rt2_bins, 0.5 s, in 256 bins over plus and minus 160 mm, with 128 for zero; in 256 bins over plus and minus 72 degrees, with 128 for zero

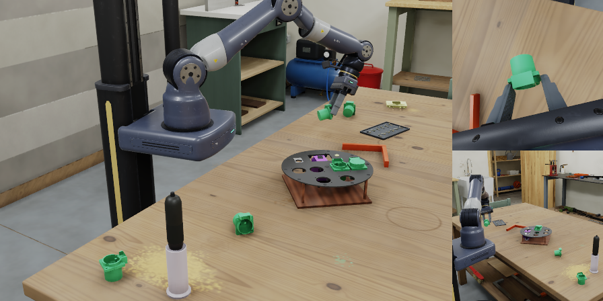R 440 334 71, -28 -43 -86, -49 83 -26, 42. Base. Camera 819 -1432 652, -37 85 -38, 92 39 -2

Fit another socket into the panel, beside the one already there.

0 158 53 159 118 77 92 181 128 128 128
